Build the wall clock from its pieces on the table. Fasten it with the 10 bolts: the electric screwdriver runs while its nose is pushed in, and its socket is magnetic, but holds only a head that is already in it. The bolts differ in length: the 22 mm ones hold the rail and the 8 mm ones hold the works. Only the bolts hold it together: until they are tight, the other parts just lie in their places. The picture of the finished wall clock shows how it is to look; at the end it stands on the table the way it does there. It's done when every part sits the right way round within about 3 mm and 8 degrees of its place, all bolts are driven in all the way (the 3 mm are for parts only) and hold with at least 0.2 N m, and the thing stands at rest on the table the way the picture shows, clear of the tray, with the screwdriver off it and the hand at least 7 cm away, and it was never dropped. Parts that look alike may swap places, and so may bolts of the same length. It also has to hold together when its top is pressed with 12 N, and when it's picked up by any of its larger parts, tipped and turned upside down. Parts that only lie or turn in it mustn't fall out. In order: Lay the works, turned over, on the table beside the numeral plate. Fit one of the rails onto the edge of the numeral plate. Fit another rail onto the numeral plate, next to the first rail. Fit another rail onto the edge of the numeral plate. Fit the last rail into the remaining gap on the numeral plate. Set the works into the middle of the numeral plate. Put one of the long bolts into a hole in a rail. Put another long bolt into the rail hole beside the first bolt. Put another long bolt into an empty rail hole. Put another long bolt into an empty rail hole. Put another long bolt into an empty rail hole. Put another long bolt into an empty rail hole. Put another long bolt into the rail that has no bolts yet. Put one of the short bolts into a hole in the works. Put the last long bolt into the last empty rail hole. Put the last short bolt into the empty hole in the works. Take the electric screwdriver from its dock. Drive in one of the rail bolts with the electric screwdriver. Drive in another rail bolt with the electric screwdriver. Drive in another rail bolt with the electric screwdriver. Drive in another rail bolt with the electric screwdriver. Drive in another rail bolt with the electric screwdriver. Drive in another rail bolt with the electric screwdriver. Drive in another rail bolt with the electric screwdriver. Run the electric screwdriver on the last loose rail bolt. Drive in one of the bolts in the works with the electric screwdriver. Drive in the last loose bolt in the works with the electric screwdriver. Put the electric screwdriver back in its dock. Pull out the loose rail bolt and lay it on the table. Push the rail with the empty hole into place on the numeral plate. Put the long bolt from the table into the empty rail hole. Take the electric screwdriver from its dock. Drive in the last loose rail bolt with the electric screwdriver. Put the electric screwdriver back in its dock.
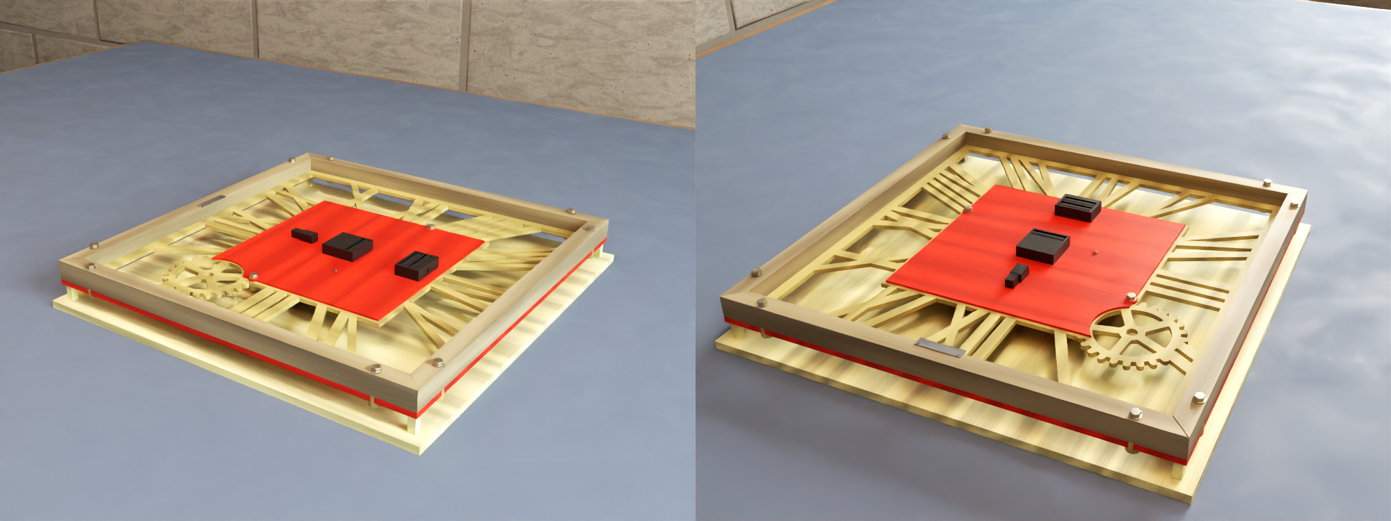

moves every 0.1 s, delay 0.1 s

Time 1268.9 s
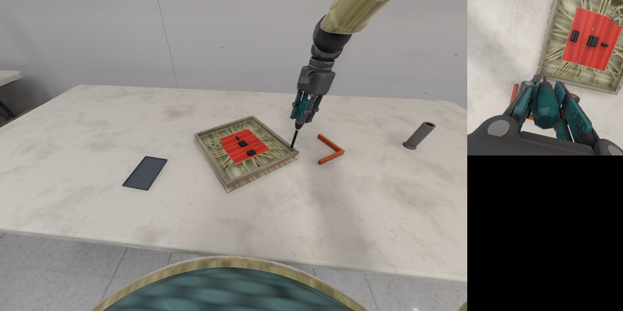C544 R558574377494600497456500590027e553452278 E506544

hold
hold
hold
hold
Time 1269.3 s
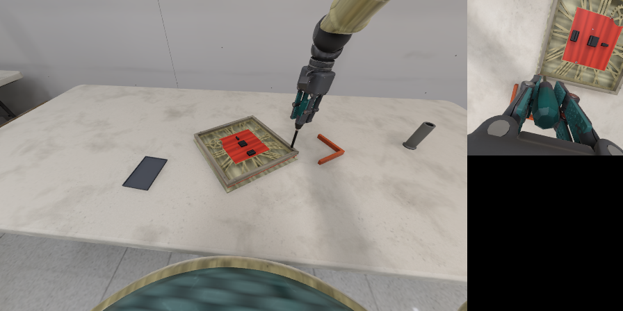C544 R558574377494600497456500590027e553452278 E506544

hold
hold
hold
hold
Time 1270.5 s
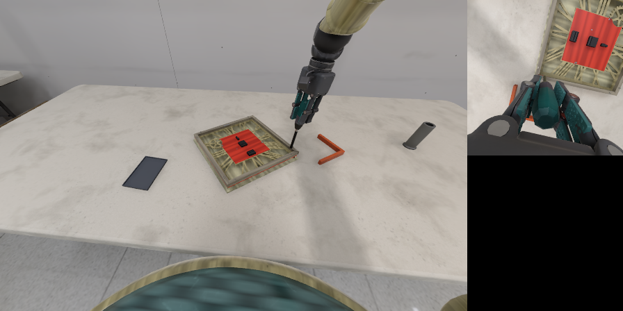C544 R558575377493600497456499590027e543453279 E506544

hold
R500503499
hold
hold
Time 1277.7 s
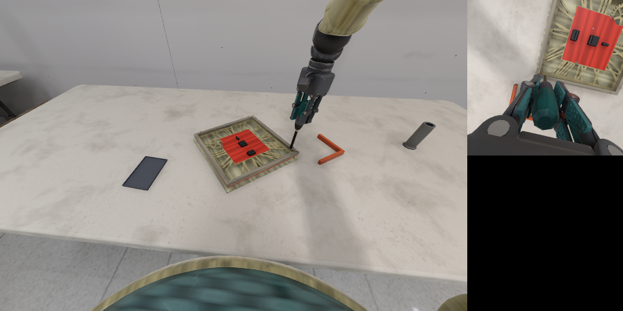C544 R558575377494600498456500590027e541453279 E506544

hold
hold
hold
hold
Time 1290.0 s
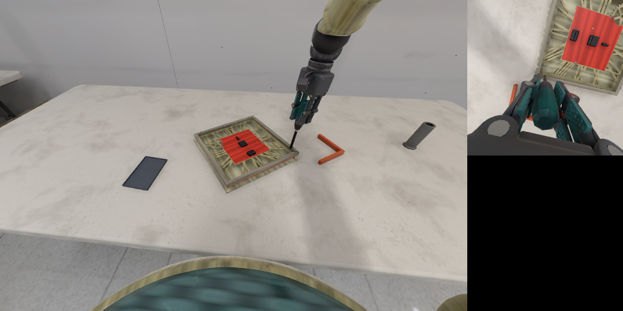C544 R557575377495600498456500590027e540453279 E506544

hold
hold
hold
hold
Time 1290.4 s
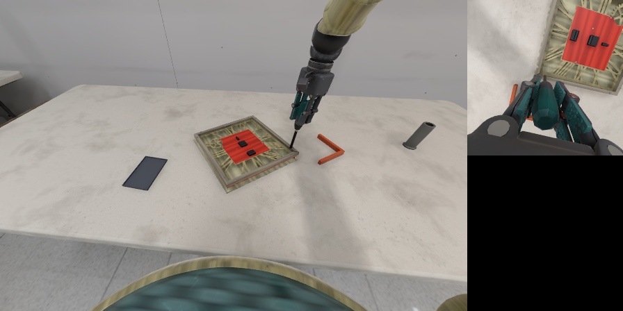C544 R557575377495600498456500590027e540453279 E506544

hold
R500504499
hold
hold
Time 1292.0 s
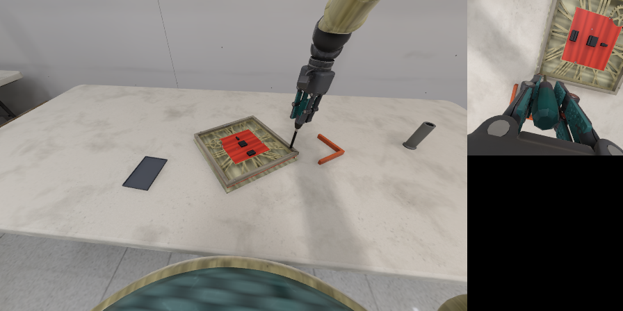C544 R557574377494600497456500590027e540453279 E506544

R500503499
hold
R499503500
R499503500
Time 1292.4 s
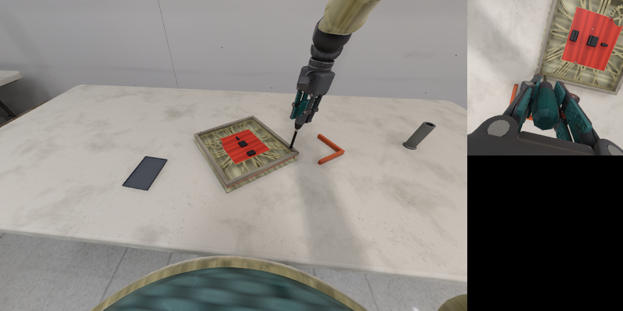C544 R557575377494600497456500590027e540453279 E506544

hold
hold
R500503500
hold
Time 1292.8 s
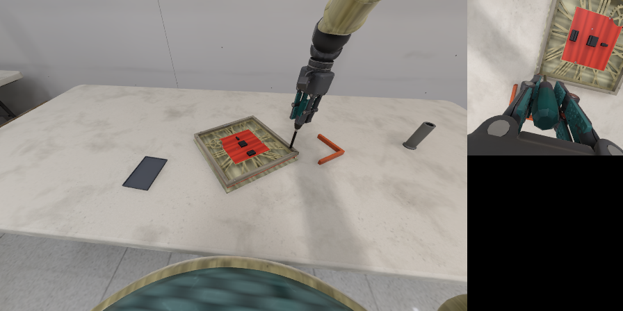C544 R557575377494600498456500590027e540453279 E506544

hold
R500503499
hold
hold
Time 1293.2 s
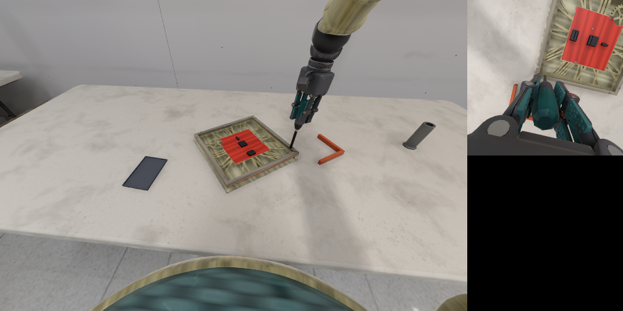C544 R557575377494600497456500590027e540453279 E506544

hold
hold
hold
hold
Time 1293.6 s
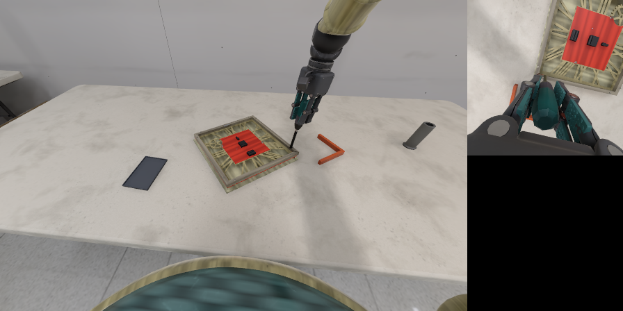C544 R557575377495600497456500590027e540453279 E506544

hold
hold
hold
hold
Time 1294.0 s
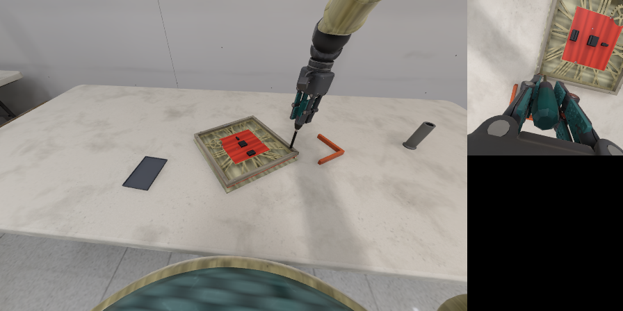C544 R557575377495600497456500590027e540453279 E506544

hold
hold
hold
hold
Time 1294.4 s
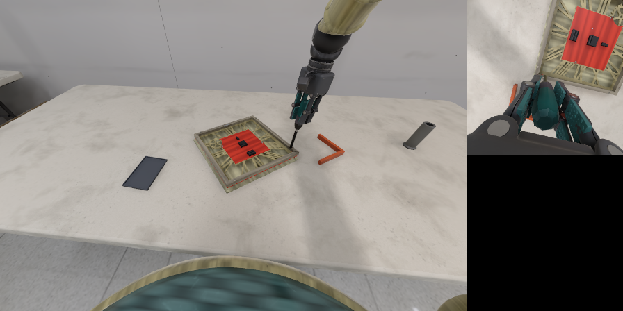C544 R557575377494600498456500590027e540453279 E506544

hold
hold
R500500500
R500498500
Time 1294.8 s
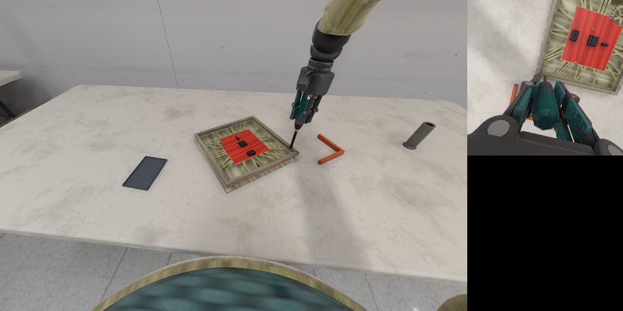C544 R557575377495600497456500590027e540453279 E506544

R499498499
hold
hold
R500499500
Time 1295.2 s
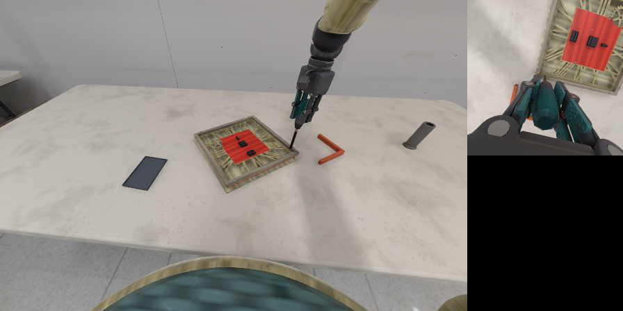C544 R557574377494600497456500590027e540453279 E506544

hold
hold
hold
hold
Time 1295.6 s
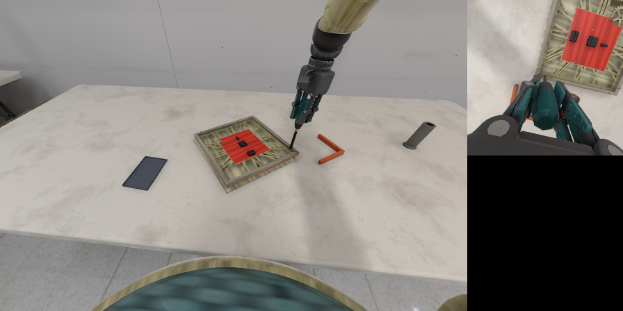C544 R557574377494600497456500590027e540453279 E506544

R500501500
R500503500
R500504500
R500504500
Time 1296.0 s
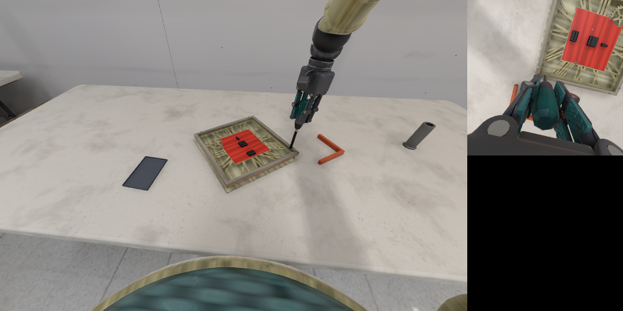C544 R557575377494600497456500590027e540453279 E506544

hold
R499503499
hold
R499504499
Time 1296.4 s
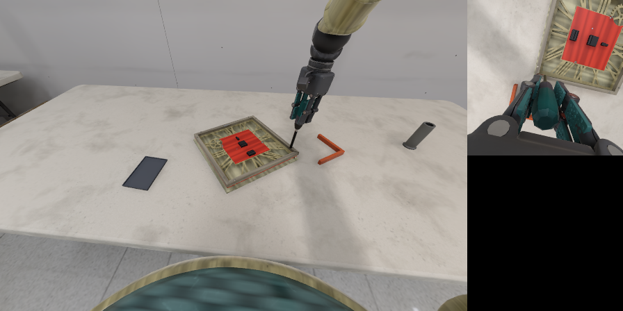C544 R557575377495600498456500590027e540453279 E506544

R500504500
hold
hold
hold
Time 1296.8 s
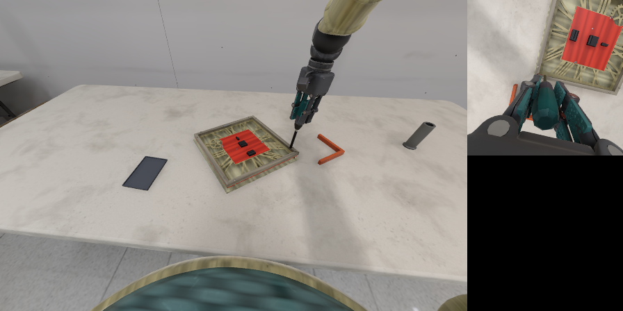C544 R557575377494600498456500590027e540453279 E506544

hold
hold
hold
hold
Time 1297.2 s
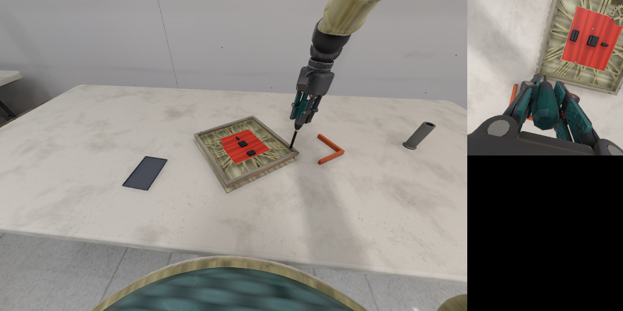C544 R557575377495600498456500590027e540453279 E506544

hold
hold
hold
hold
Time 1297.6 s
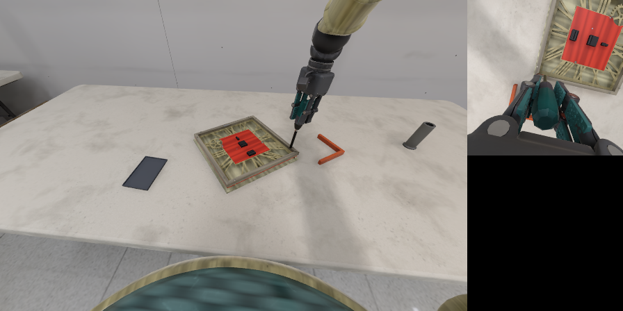C544 R557575377494600498456500590027e540453279 E506544

hold
hold
hold
hold
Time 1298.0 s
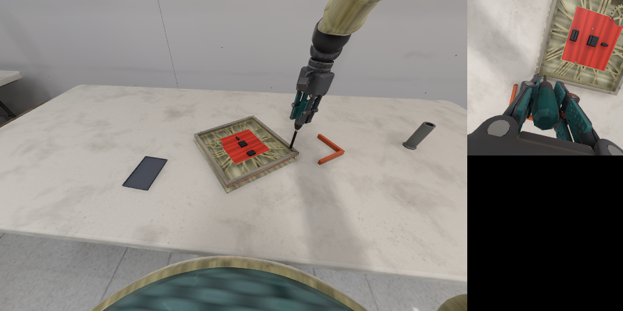C544 R557575377494600498456499590027e540453279 E506544

hold
hold
hold
R500500500
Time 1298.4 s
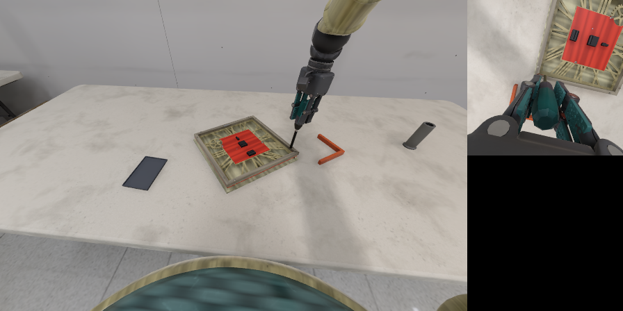C544 R557575377495600497456500590027e540453279 E506544

R500498500
R500498500
hold
hold
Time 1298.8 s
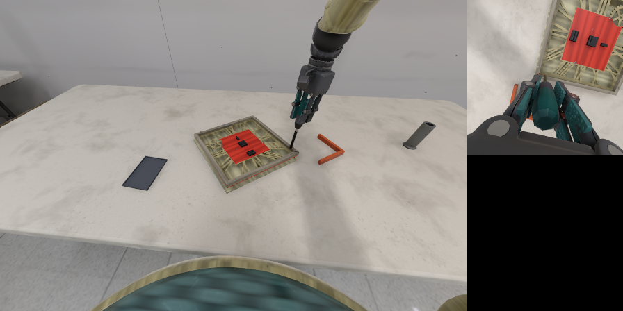C544 R557574377494600497456500590027e540453279 E506544

hold
hold
hold
hold
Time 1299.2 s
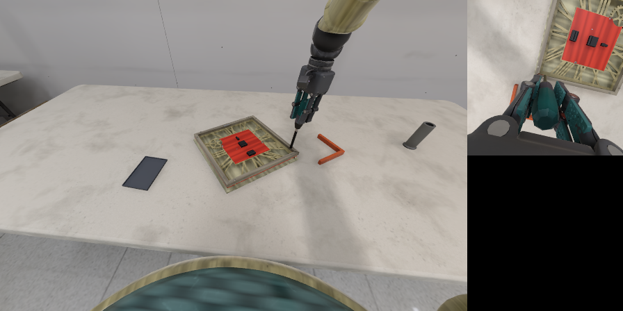C544 R557574377494600497456500590027e540453279 E506544

hold
R499501500
R499503499
R499504499
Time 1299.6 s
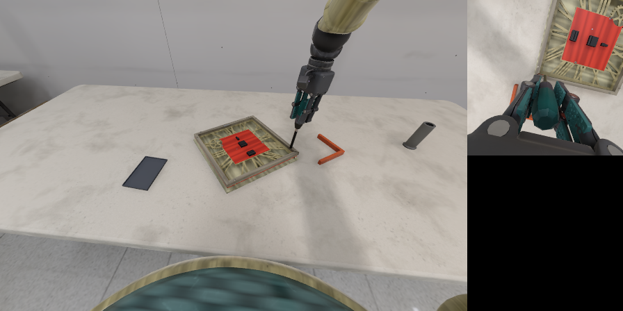C544 R557575377495600497456500590027e540453279 E506544

R500504500
hold
hold
R499503499
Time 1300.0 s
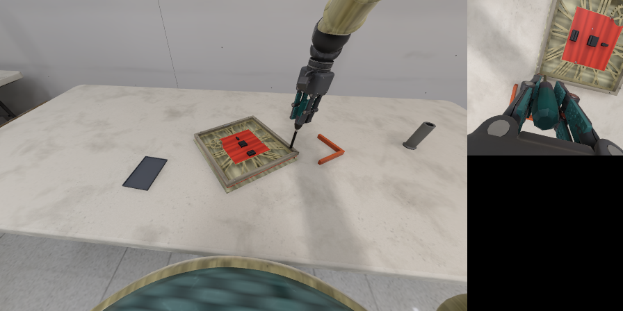C544 R557575377494600497456500590027e540453279 E506544

R499504499
hold
hold
hold
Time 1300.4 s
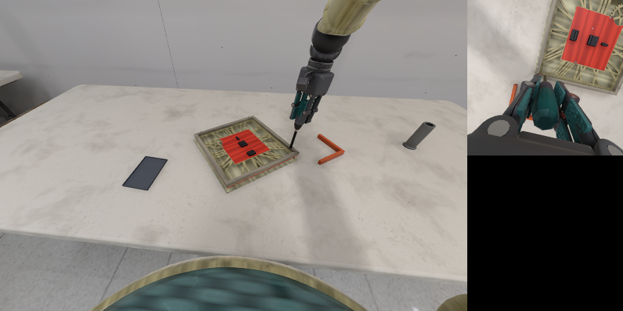C544 R557575377495600498456499590027e540453279 E506544

hold
hold
hold
hold
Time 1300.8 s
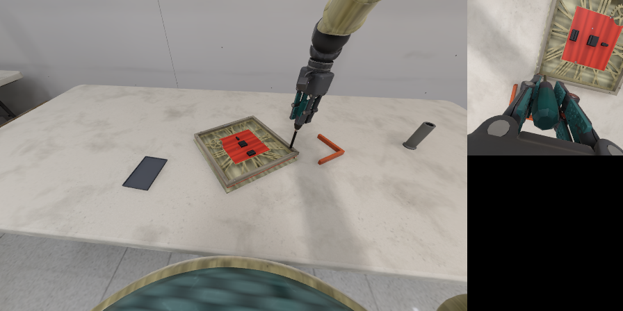C544 R557575377495600498456500590027e540453279 E506544

hold
hold
hold
hold
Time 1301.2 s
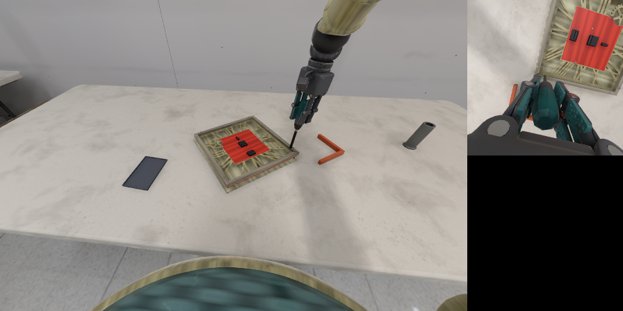C544 R557575377495600498456500590027e540453279 E506544

hold
hold
hold
hold
